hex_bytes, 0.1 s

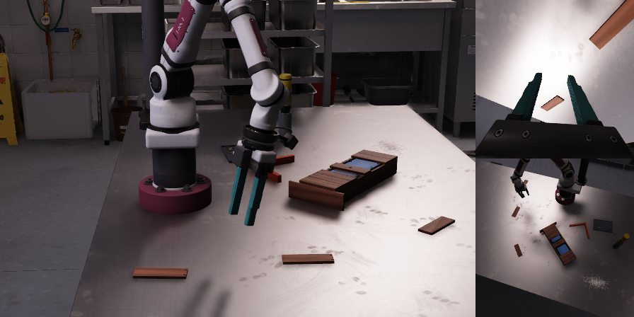R 4 538 1340, -22 97 -6, 53 7 -84, 46. Camera 621, 0 30 95, 100 1 0

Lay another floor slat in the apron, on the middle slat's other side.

70584B83D8048959506BC
